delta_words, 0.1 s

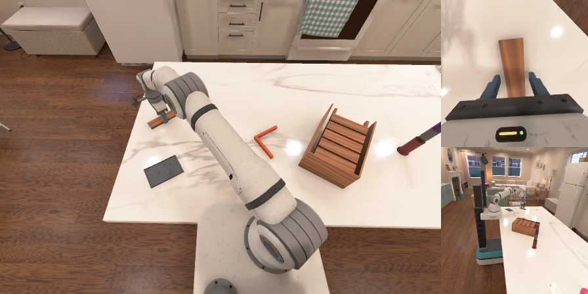R -293 736 641, 0 100 0, -62 0 79, 61. Base. Head 0 58. Camera 759, 0 85 53, 100 0 0

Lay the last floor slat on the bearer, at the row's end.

R down 4 near 1 tipaway 0 close 6
